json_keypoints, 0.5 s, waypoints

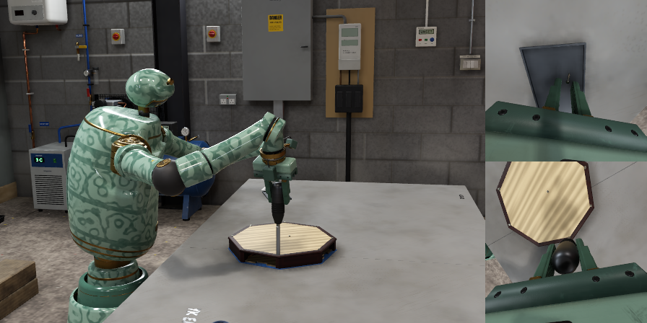R 555 -398 963, 12 24 -96, 87 -49 -1, 36. L 603 401 776, 0 0 -100, -98 18 0, 18. Base. Camera 417 -1952 1373, 3 98 -19, 100 -3 -2
{"right": {"points": [540.3, -425.9, 1078.2, 530.8, -383.9, 962.8, 579.4, -411.4, 962.3]}, "left": {"points": [603.1, 400.2, 896.3, 584.0, 403.9, 776.3, 621.9, 397.1, 776.3]}, "base": [0.0, 0.0, 0.000]}

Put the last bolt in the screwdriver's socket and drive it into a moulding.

{"right": {"points": [540.8, -426.1, 1072.9, 536.2, -386.3, 957.5, 576.1, -408.9, 957.2]}, "left": {"points": [603.4, 395.5, 897.6, 586.8, 398.8, 777.7, 619.2, 393.0, 777.5]}, "base": [0.0, -0.1, 0.000]}
